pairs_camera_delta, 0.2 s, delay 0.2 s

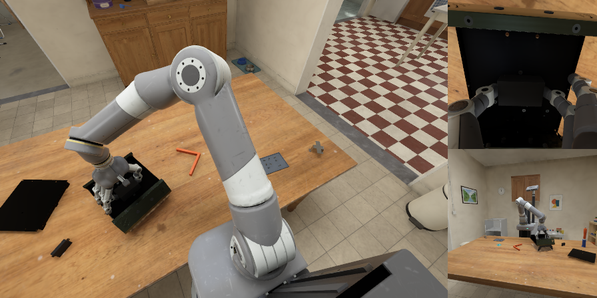R -391 156 740, -1 63 77, -63 60 -50, 75, tips 0 -54 176, 30 95 176, 0 45 178, -30 95 176. Base. Camera 781, 0 -62 -79

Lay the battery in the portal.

position x=+0 y=-2 z=+0 grip=-15 thumb thumb_x=+0 thumb_y=+21 thumb_z=-3 index index_x=+0 index_y=-1 index_z=+0 middle middle_x=+0 middle_y=-32 middle_z=-7 ring ring_x=+0 ring_y=-1 ring_z=+0 | base forward=+0 left=+0 turn_left=+0.0
